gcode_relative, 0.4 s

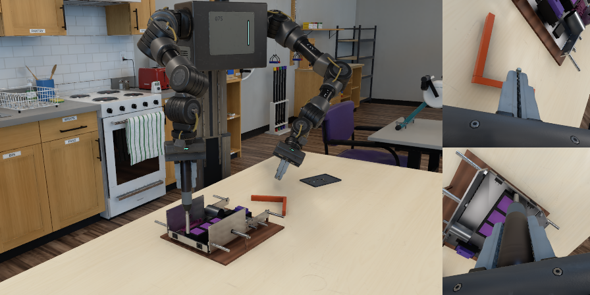R 623 -458 202, 0 0 -100, -34 -94 0, 30. L 477 -17 100, 24 -66 -71, -61 -67 42, 2. Base. Camera 1646 -928 602, -84 48 -26, 50 87 -2

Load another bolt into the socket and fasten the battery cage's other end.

T1 G91 G1 X0.0 Y0.0 Z0.0 A0.0 B0.0 C0.0 S0.1
T2 G91 G1 X-1.0 Y-5.9 Z3.2 A3.6 B-16.3 C-15.4 S0.0
